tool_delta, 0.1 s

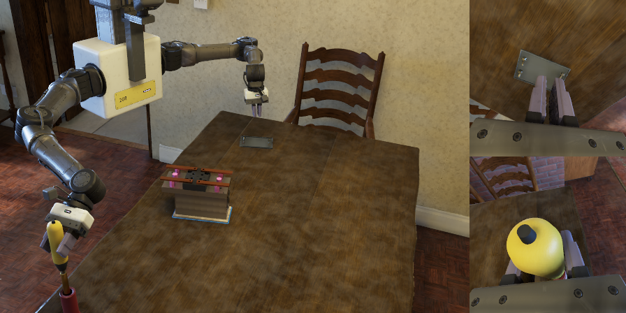R -402 790 875, -30 47 -83, -94 0 33, 35. L 125 863 1820, 9 99 -9, -99 8 -11, 9. Base. Camera 1046, 2 51 86, 100 -4 0

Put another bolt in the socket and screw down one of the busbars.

R532498479501501499485 L483510523493492505501
